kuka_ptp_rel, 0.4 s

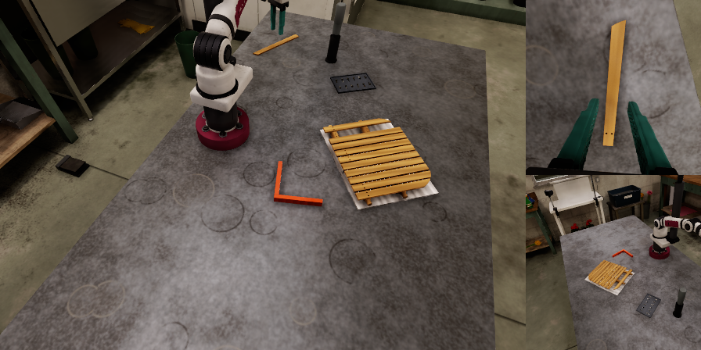R joints -92 65 46 -23 82 8, -25 556 73, -1 0 -100, -87 49 1, 39. Camera 403 -648 745, -23 56 -79, 93 38 0

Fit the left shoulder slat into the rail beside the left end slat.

PTP_REL {A1 0.09, A2 0.88, A3 0.78, A4 0.76, A5 -2.08, A6 0.65}
